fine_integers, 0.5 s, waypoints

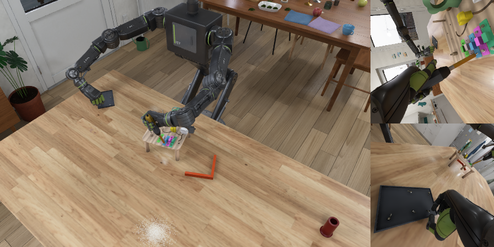R 562 -291 774, 0 0 -100, -23 97 0, 1, tips 18 35 106, 18 59 108, 7 44 74, -10 40 66, -22 39 59. L 698 229 981, 73 -42 -54, 53 85 4, 0, tips 65 -96 79, 21 -31 74, 5 -28 62, -11 -28 56, -27 -35 65. Base. Camera 1253 895 1890, -55 -43 -71, -60 80 -2
56203,-29075,77392,3578,-31170,-7,146,1750,3491,10642,1848,5911,10774,661,4364,7385,-973,4033,6603,-2165,3931,5911,69753,22918,98115,6154,20653,-2795,0,6507,-9590,7870,2123,-3137,7436,530,-2835,6151,-1071,-2773,5602,-2729,-3504,6535,0,0,0

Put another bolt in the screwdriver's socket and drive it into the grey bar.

56145,-29137,77486,3575,-31171,-7,139,1746,3484,10607,1810,5849,10714,659,4370,7402,-978,4035,6617,-2128,3940,5875,66788,24187,99715,5657,18534,-2914,0,6354,-9600,7955,2083,-3208,7114,524,-2964,5964,-1098,-2922,5382,-2734,-3550,6298,-5,-1,0
